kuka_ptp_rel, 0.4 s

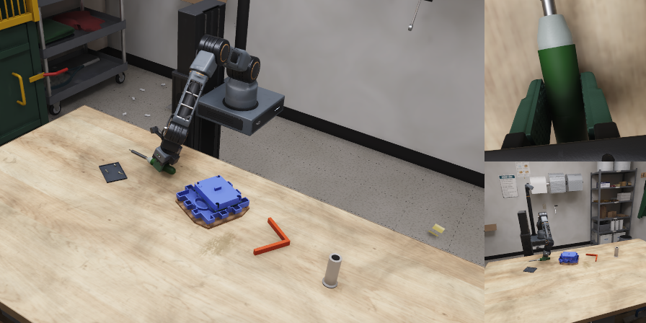R joints 85 52 88 -32 50 121, 25 -505 805, -40 4 -91, 8 100 2, 30. Torso joints 480. Base. Camera 1100 -1837 1964, -40 73 -55, 85 52 8

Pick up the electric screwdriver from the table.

PTP_REL {A1 0.59, A2 -0.98, A3 -9.01, A4 18.91, A5 13.36, A6 -13.45}
GRIP(0.0)
